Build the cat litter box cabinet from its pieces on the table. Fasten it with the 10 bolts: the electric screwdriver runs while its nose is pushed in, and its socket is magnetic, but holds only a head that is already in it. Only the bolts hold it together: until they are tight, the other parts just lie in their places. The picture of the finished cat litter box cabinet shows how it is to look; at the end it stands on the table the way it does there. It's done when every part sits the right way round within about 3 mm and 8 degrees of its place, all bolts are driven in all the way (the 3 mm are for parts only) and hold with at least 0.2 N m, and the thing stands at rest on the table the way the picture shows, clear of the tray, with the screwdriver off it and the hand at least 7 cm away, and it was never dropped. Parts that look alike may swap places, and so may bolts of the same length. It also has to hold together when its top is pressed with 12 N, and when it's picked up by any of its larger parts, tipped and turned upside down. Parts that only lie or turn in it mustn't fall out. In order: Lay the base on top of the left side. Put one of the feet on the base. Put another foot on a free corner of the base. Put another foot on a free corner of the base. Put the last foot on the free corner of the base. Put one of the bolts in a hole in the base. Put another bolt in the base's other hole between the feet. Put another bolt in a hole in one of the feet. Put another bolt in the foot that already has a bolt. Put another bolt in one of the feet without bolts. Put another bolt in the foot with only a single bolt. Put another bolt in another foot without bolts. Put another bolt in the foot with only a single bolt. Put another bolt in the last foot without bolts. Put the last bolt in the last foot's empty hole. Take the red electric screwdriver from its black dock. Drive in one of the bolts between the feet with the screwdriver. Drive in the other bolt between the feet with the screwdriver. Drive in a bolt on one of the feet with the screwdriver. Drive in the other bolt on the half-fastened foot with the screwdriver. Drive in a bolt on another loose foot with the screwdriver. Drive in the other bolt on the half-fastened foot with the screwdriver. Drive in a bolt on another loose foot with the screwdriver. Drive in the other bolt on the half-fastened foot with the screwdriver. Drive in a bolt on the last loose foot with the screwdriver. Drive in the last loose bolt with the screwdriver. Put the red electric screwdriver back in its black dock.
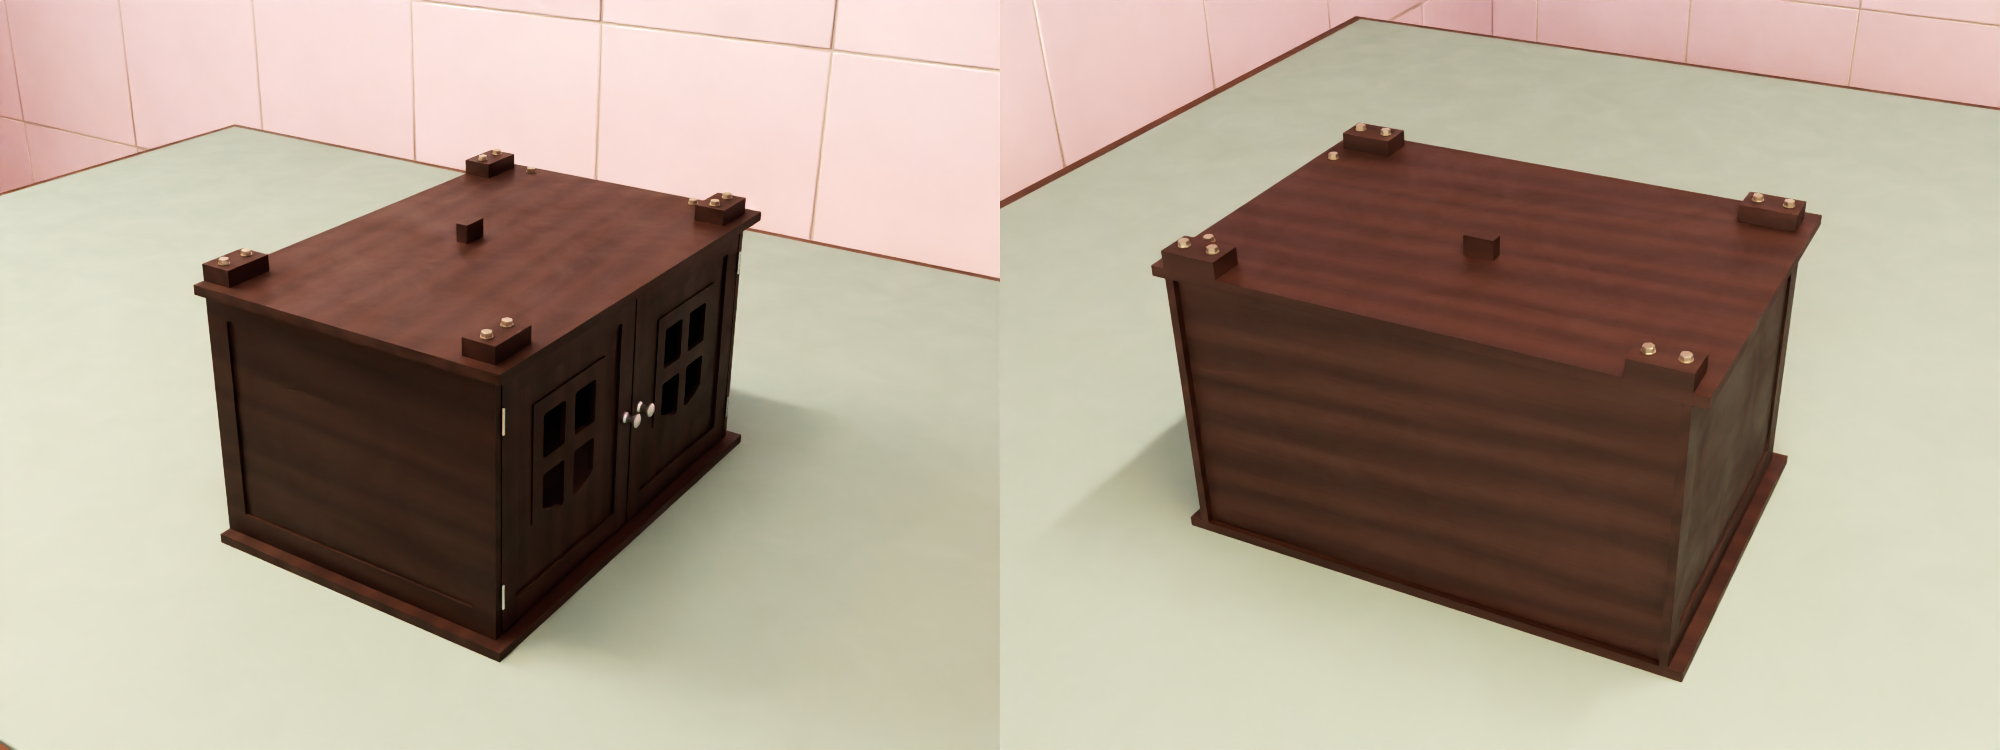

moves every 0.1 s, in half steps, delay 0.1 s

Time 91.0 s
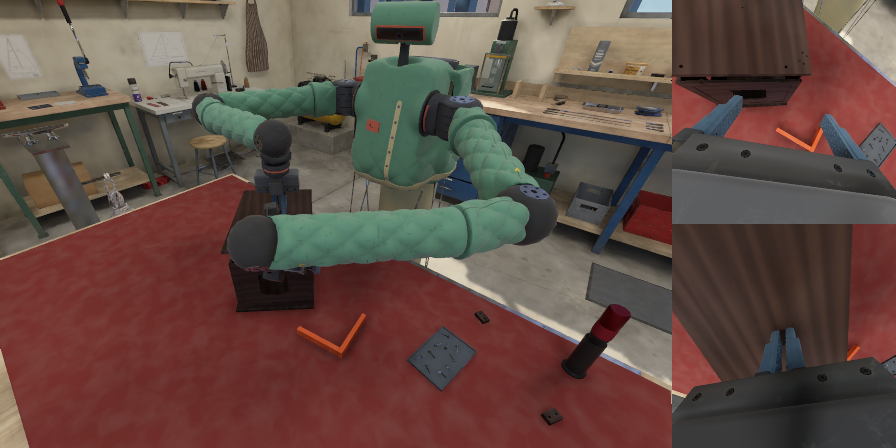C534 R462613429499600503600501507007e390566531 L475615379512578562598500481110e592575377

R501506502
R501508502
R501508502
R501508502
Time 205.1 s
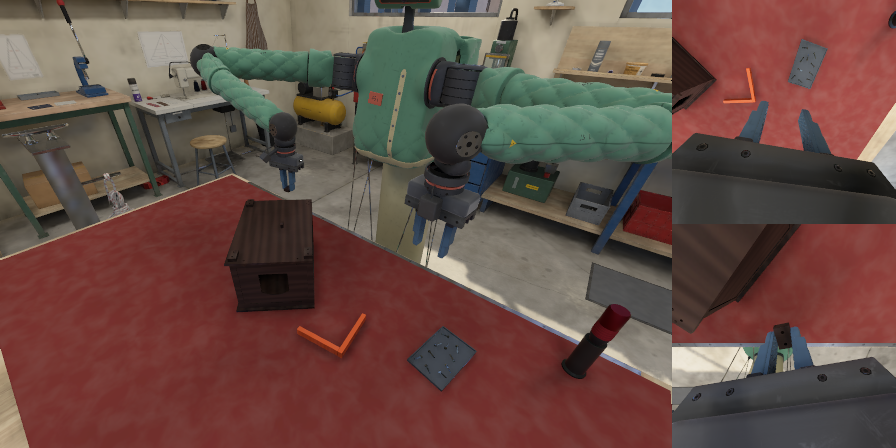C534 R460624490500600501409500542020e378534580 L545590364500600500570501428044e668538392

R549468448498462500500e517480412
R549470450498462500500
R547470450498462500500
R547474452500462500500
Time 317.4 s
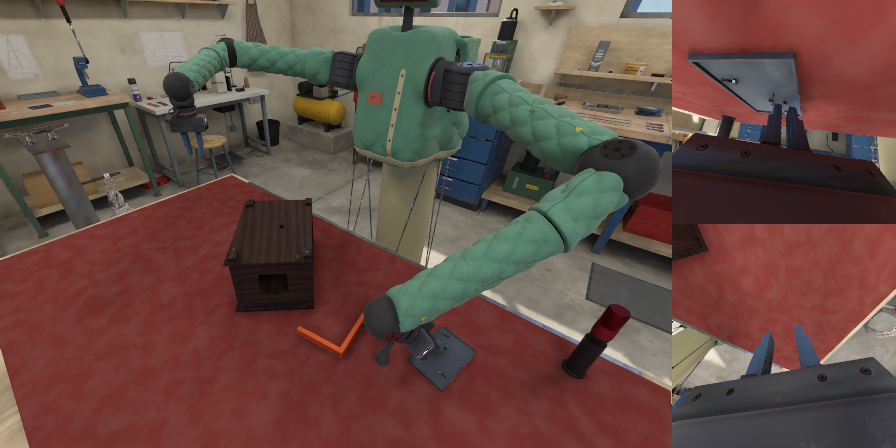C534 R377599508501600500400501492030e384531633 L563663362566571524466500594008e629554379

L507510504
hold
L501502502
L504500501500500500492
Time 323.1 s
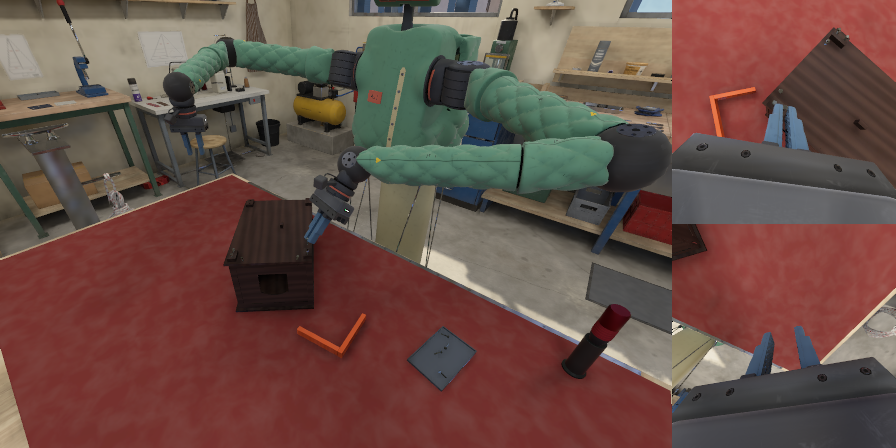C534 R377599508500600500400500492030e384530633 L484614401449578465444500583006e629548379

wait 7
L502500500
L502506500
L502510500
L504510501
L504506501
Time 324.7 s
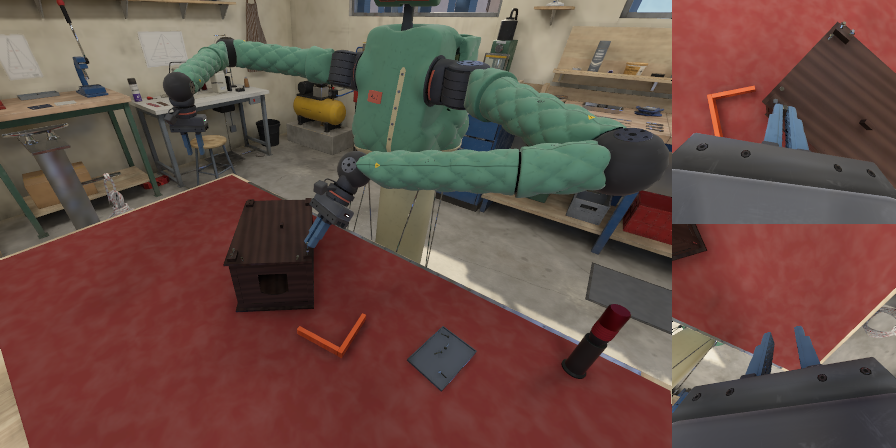C534 R377599508500600500400500492030e384530633 L484618401449578465444500583006e629550379

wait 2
L504498501
hold
L503498503
hold
L504500501
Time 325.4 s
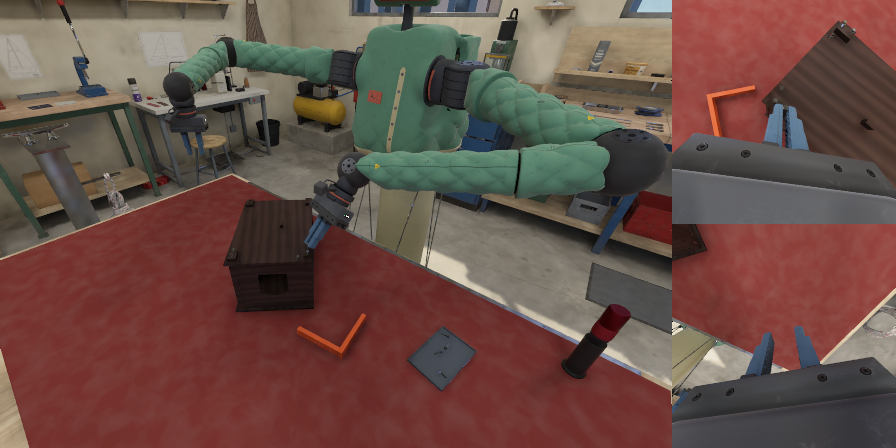C534 R377599508500600500400500492030e384530633 L484618401449578465444500583006e629550379

L504502501
hold
L502498500
hold
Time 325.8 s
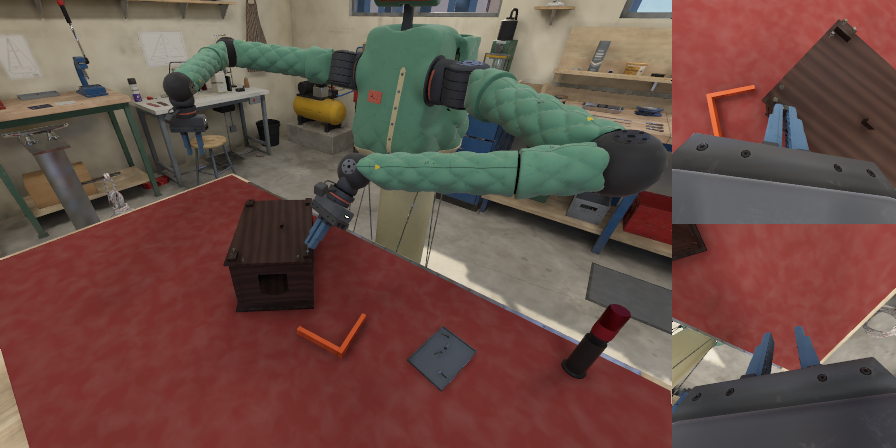C534 R377599508500600500400500492030e384530633 L484619401449578465444500583006e629551379

hold
hold
hold
hold
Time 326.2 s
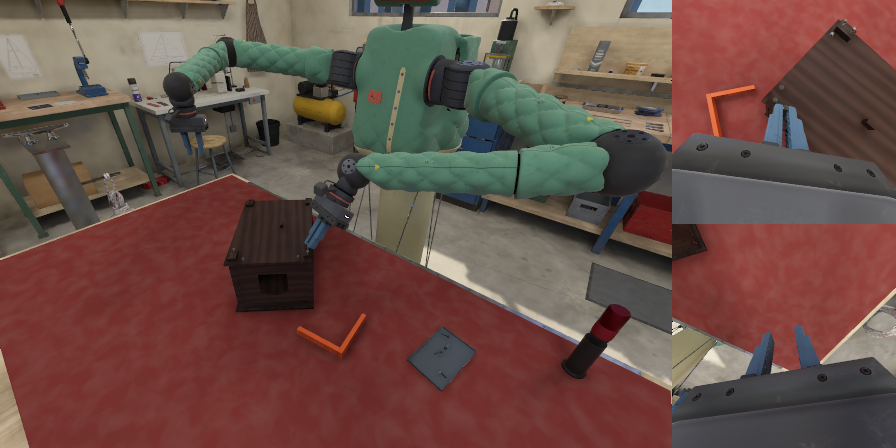C534 R377599508500600500400500492030e384530633 L484619401449578465444500583006e629551379

hold
hold
hold
hold
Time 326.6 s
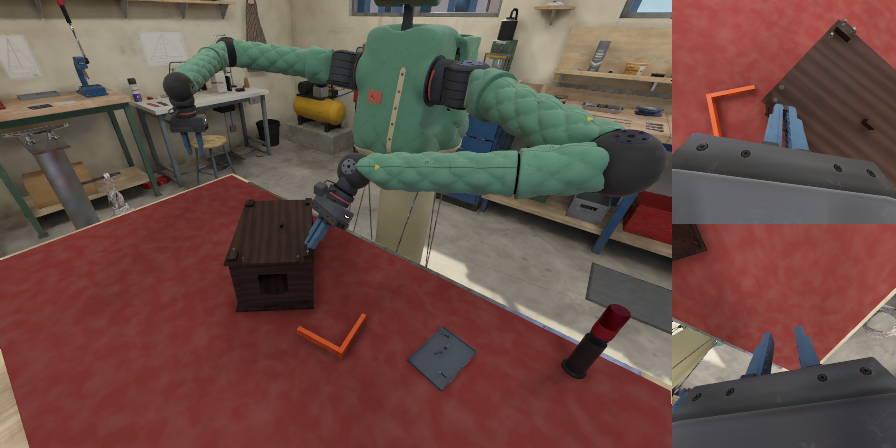C534 R377599508500600500400500492030e384530633 L484619401449578465444500583006e629551379

hold
hold
hold
hold
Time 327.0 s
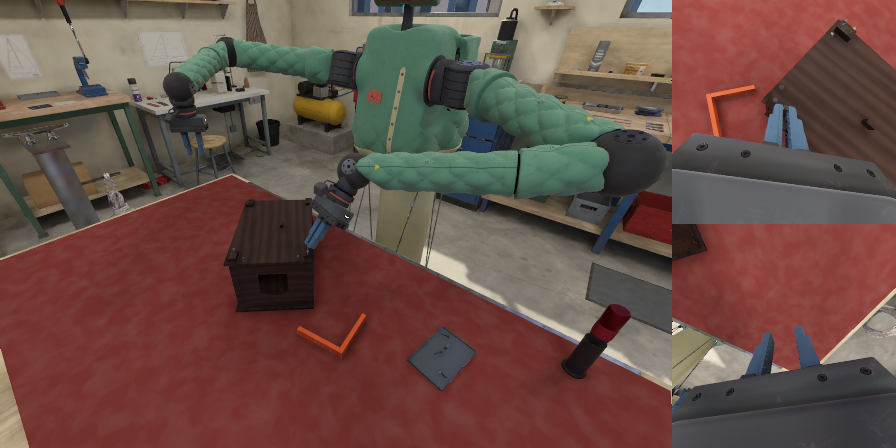C534 R377599508500600500400500492030e384530633 L484619401449578465444500583006e629551379

hold
hold
hold
hold
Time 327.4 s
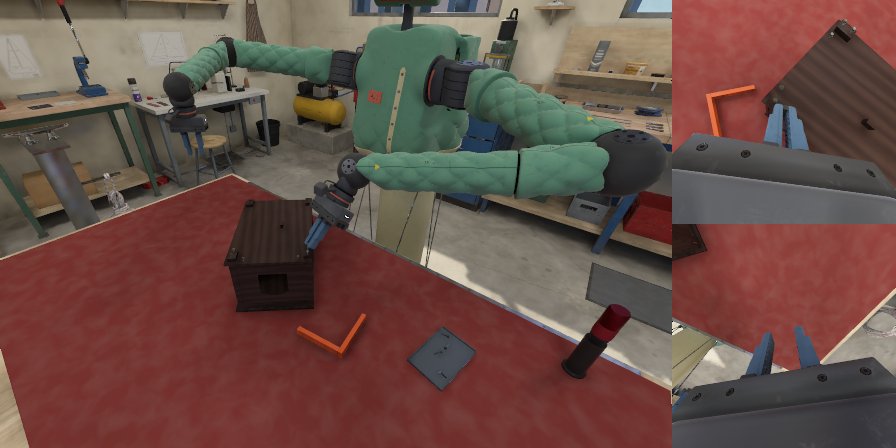C534 R377599508500600500400500492030e384530633 L484619401449578465444500583006e629551379

hold
hold
hold
hold
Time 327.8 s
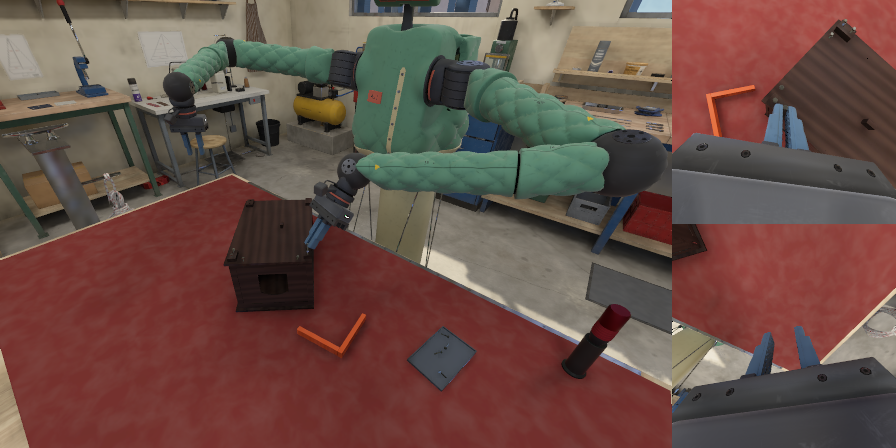C534 R377599508500600500400500492030e384530633 L484619401449578465444500583006e629551379

hold
hold
hold
hold
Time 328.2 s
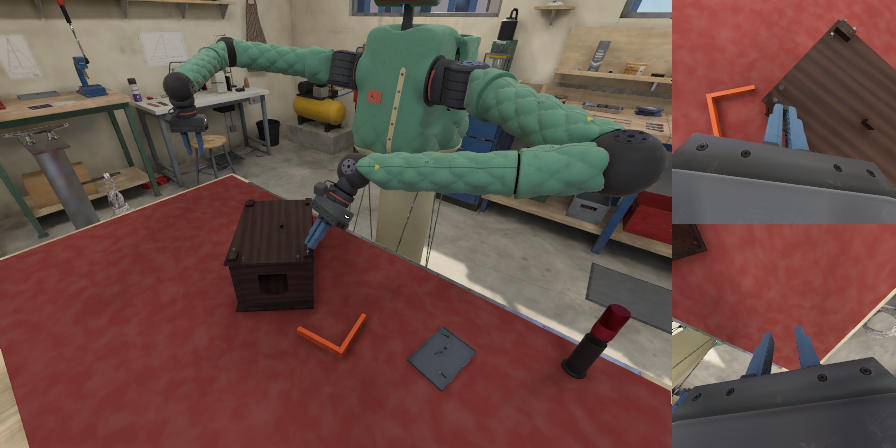C534 R377599508500600500400500492030e384530633 L484619401449578465444500583006e629551379

hold
hold
hold
hold
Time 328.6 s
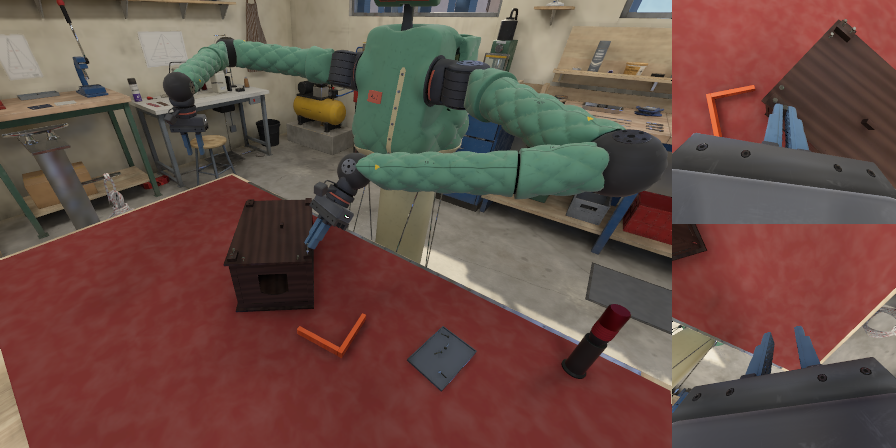C534 R377599508500600500400500492030e384530633 L484619401449578465444500583006e629551379

hold
hold
hold
hold
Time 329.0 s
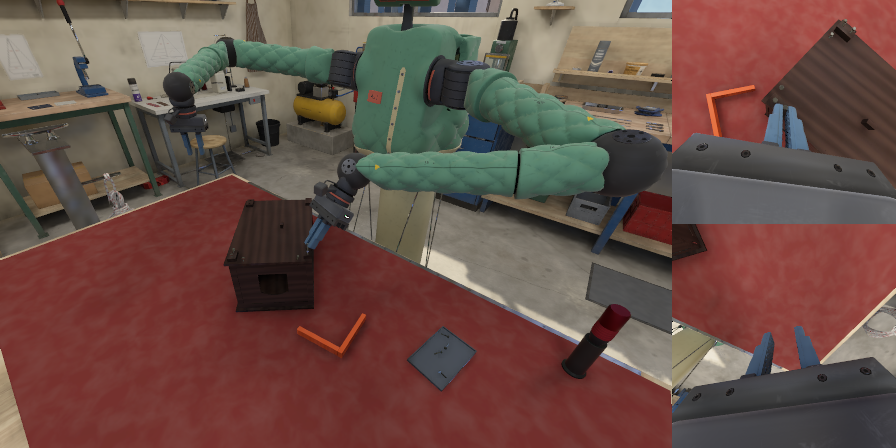C534 R377599508500600500400500492030e384530633 L484619401449578465444500583006e629551379

hold
hold
hold
hold
hold
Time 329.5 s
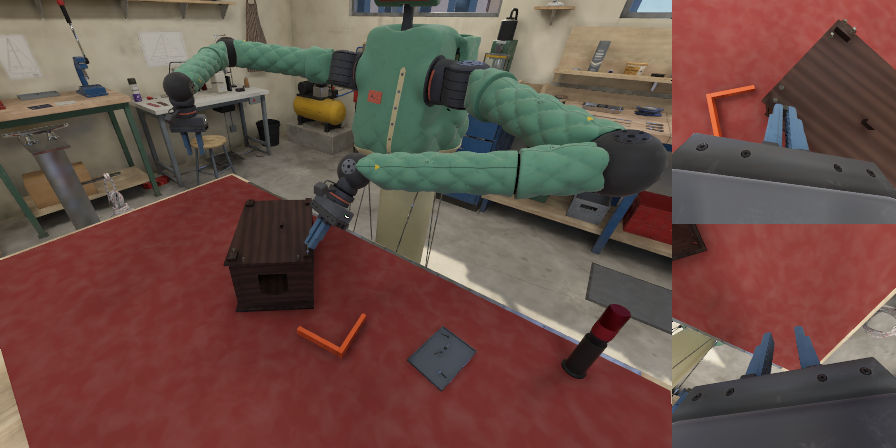C534 R377599508500600500400500492030e384530633 L484619401449578465444500583006e629551379

hold
hold
hold
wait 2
L504500501
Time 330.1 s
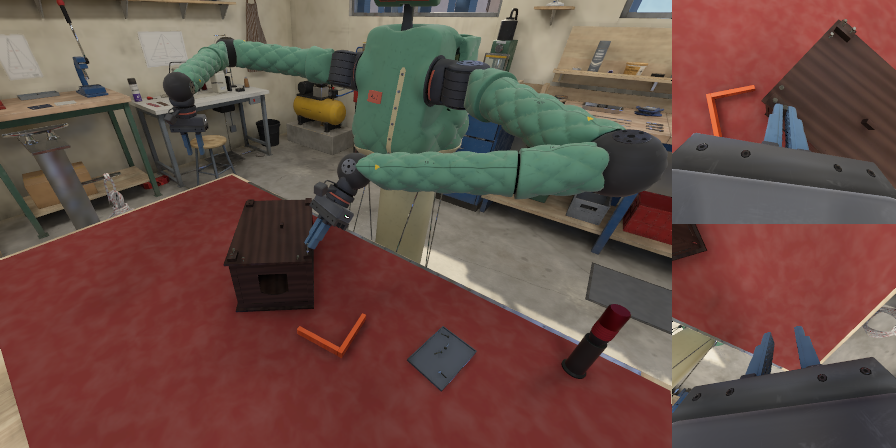C534 R377599508500600500400500492030e384530633 L484619401449578465444500583006e629551379

L502502500500500500514
L502502500500500500505
hold
hold
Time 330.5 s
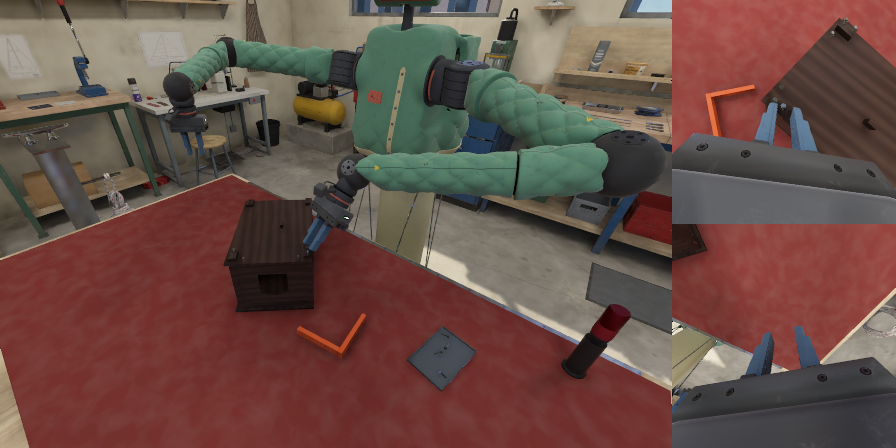C534 R377599508500600500400500492030e384530633 L484619401449578465444500583012e629551379

L504494501
L504482501
L504468499
L521470491505500495500e510476500
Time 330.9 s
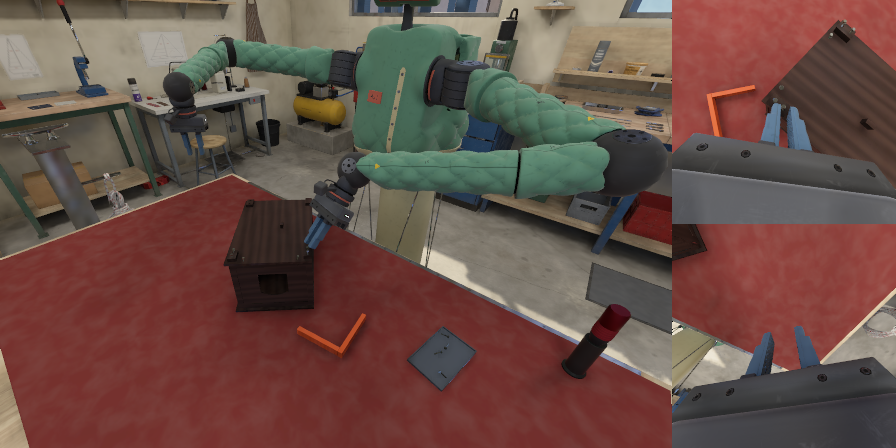C534 R377599507500600500400500492030e384530633 L484617401449578465444500583011e629551379

L542486479513498487500
L561508469519498480500
L570524463525498475500
L575534460525498473500e531488507
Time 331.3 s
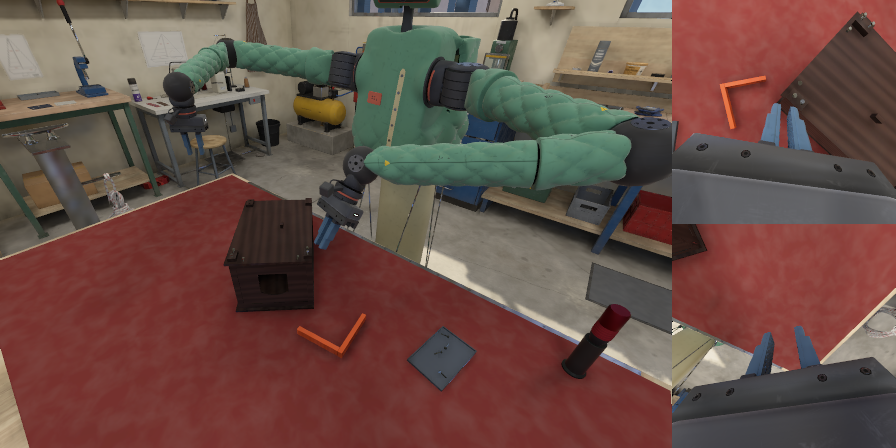C534 R377599508500600500400500492030e384531633 L493617396458587473443498582011e635546380

Re495494485 L571534460525496473500
L573534460525496471500
L573534460525496471500
L573538462525498473500
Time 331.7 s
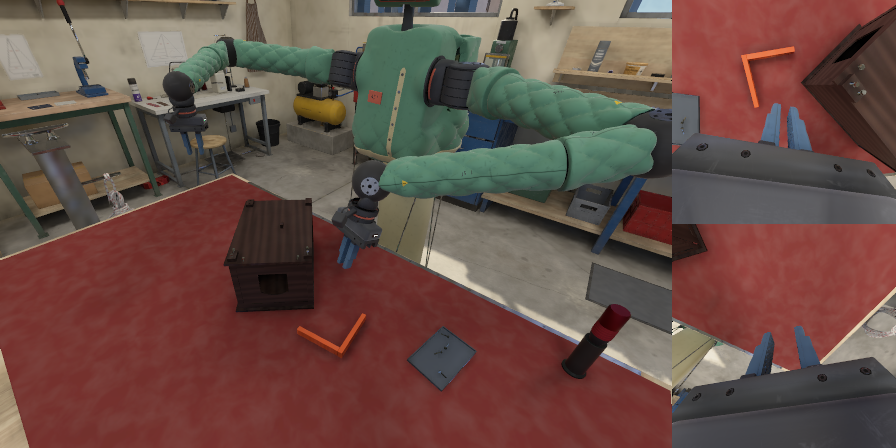C534 R377599507500600500400500492030e384530633 L507624387477597488441495580011e643543382

L573536460525496471500
L571534461523496471500
L573536460523498471500
L573536460523498471500
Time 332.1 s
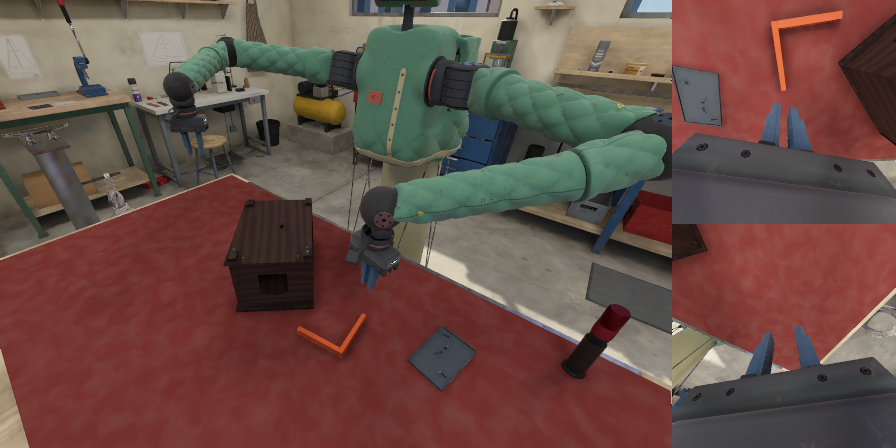C534 R377599507500600500400500492030e384530633 L522632379497600506438494578011e646545383

L570534463522496470500e479506493
L570532463522496470500
L571534460523498471500
L571534460523498471500
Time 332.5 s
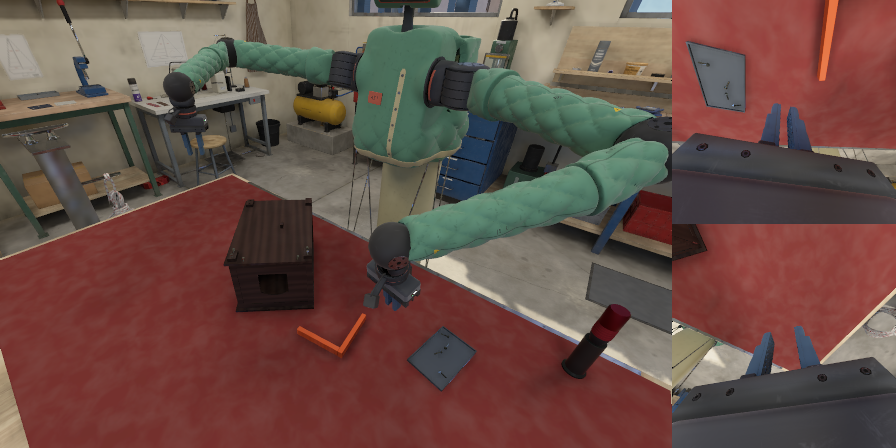C534 R377599507500600500400500492030e384530633 L537640370518596522435495575011e645546383

L569536461522498470500e460516488
L571536460522496470500
L569534459522498470500
L566536464520498470500
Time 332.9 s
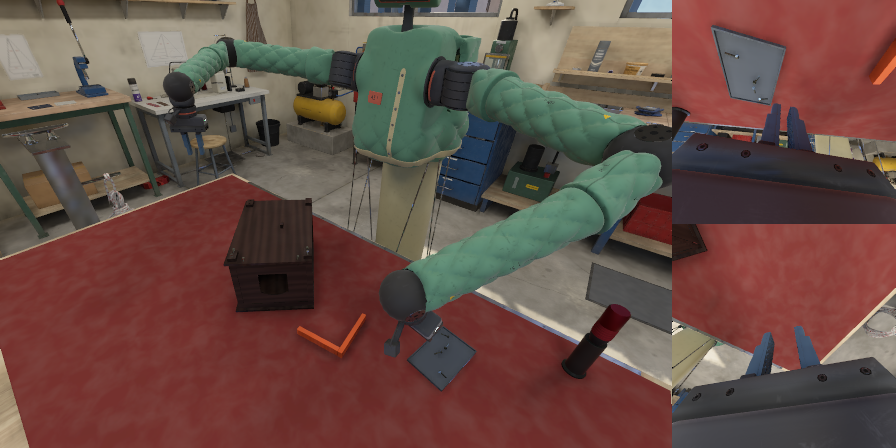C534 R377599507500600500400500492030e384530633 L551648361536585538432496573011e641549382

L563540468519498472500e443528488
Re495498485 L548540481513500479500
L530538495507500487500e461526493
L516526502
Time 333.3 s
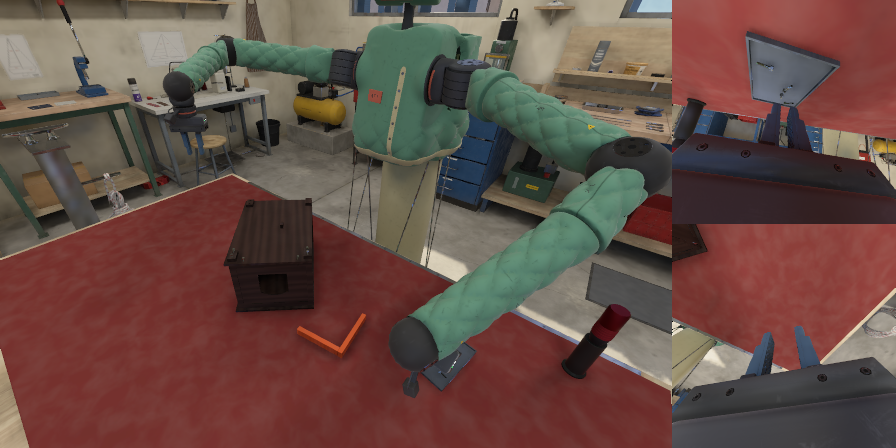C534 R377600507500600500400500492030e384529633 L562657355550572548431500572011e634554380

L504504501500500498500
hold
hold
hold
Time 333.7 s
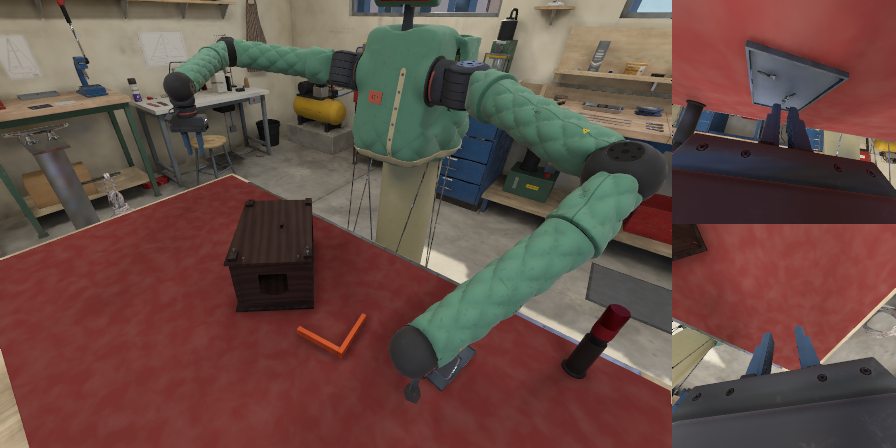C534 R377599507500600500400500492030e384530633 L563659355551571549431500572011e633556380

hold
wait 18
L510502509
L520508519500498500500
L527514525
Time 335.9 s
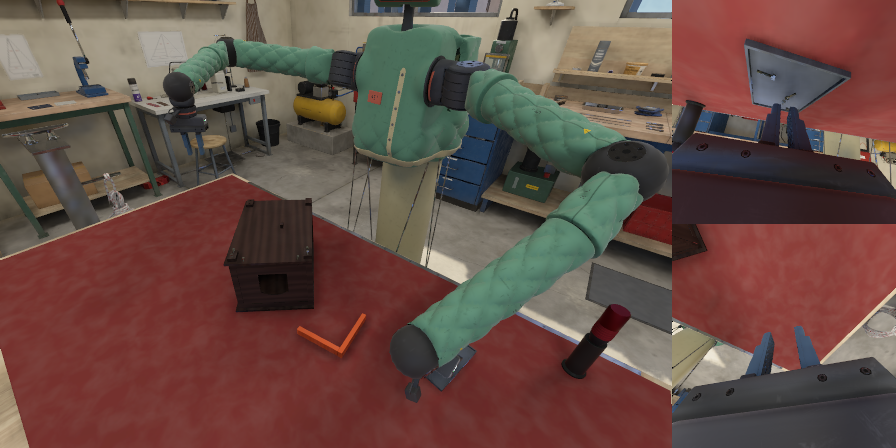C534 R377599507500600500400500492030e384530633 L564660356551571549431500572011e633556380

L526514527500498502500
L522512522500498502500
L515512516500498500500
L508510508
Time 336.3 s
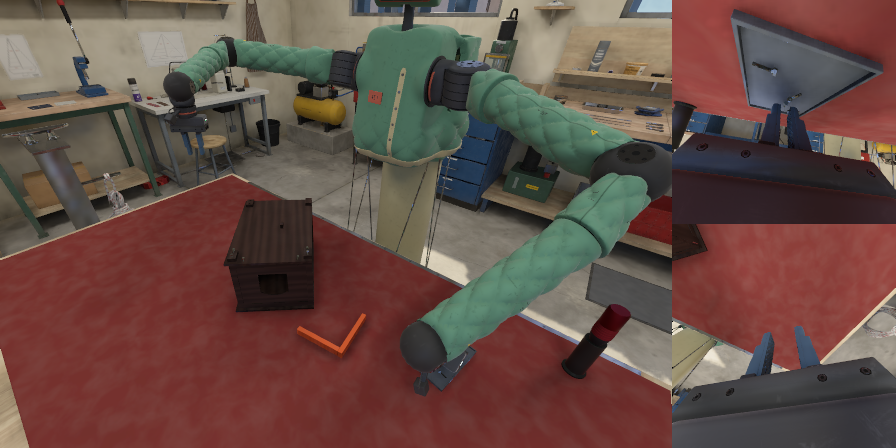C534 R377599507500600500400500492030e384530633 L569663361550571549430500571011e639557382

L505508503
hold
hold
L501500502500500500489
hold
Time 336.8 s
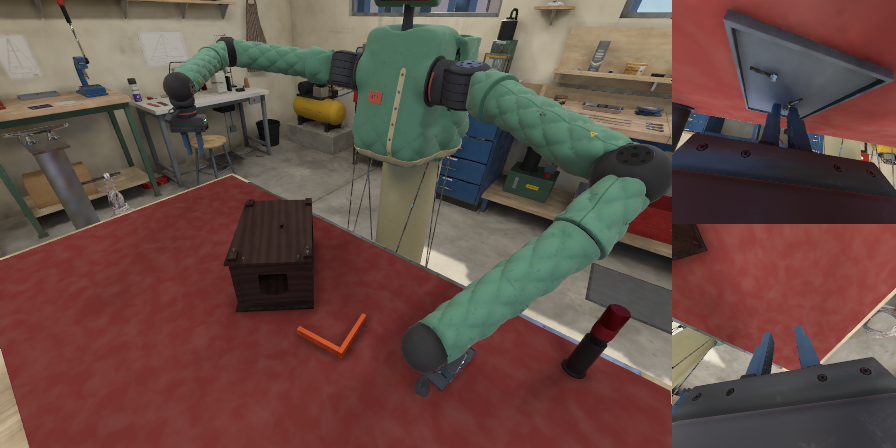C534 R377599507500600500400500492030e384530633 L570665361550571550430500571011e639558382

hold
hold
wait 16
L501498502
L497482505498500501500
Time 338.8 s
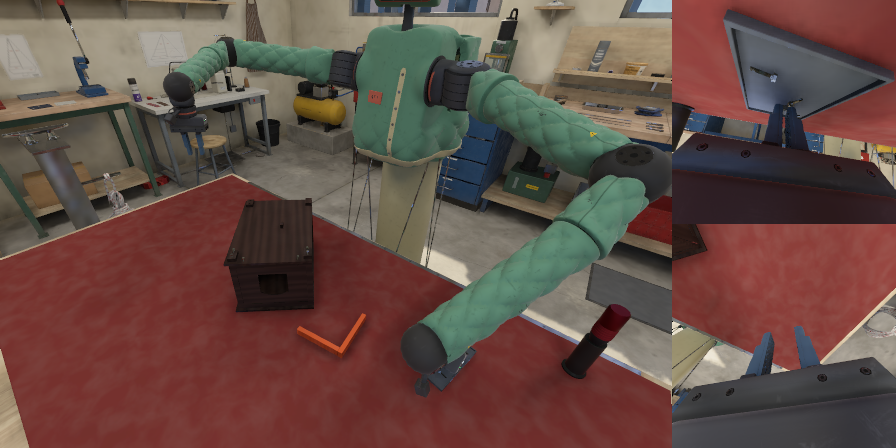C534 R377599507500600500400500492030e384530633 L570665361551571550430500571006e639558382

L489460510495500505500e500482498
L470442522490500508500
L450438537487498511500
L433436548484498515500
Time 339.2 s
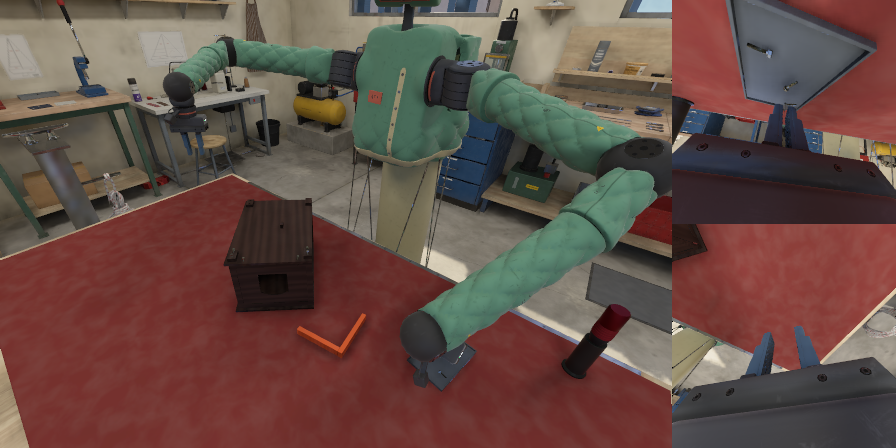C534 R377599507500600500400500492030e384530633 L567658363548574547430501571006e642554382

L428438551482500516500e495476497
L426442550482500516500
L424442552484498517500
L428444553484498517500e481482493
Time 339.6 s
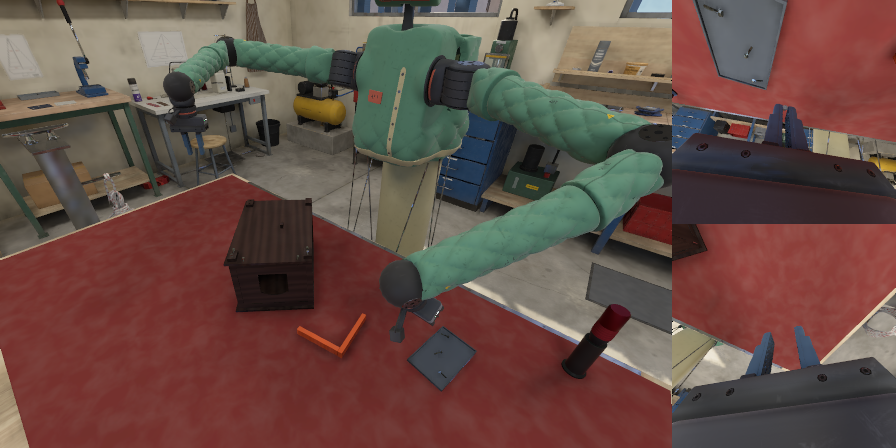C534 R377599507500600500400500492030e384530633 L552646374539584537429502571006e644548382

L426442552482498516500
L426440552482500516500
L426442552484500517500
L426442552483500519500e464480489
